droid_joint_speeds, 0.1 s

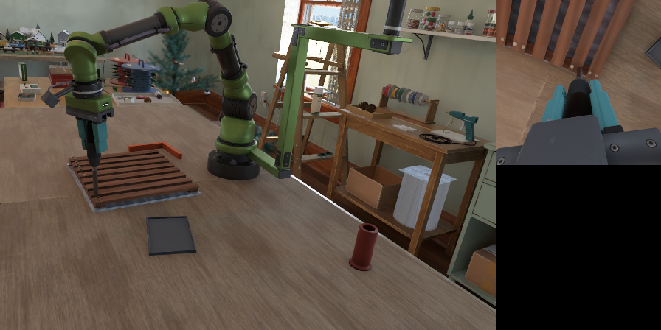R joints -39 35 -36 84 -9 88 120, 437 109 152, -10 -7 -99, -59 81 0, 31. Camera 584 1042 476, -49 -80 -36, -87 48 11

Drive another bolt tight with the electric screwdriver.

[-0.01, -0.01, 0.00, 0.05, 0.03, -0.06, 0.02, 1.00]
